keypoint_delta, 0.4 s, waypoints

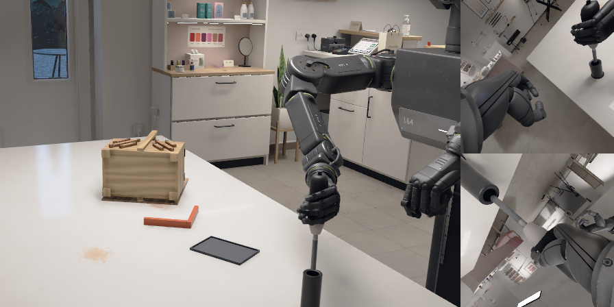R 156 403 1064, -72 18 -67, 69 16 -70, 0, tips 14 39 102, 17 47 104, 5 28 97, -11 39 103, -24 40 91. L 339 350 933, 0 100 0, 95 0 31, 4, tips 14 -28 90, 15 -51 92, 5 -37 62, -8 -34 56, -18 -33 50. Base. Camera 622, 1 26 97, 100 -4 0

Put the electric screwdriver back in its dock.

R500512501499500501499500501t499511496i500490497m500500500l501499499 L500500499505500504496500500t500500500i500500500m500501500r500500500l501501500 B500501500
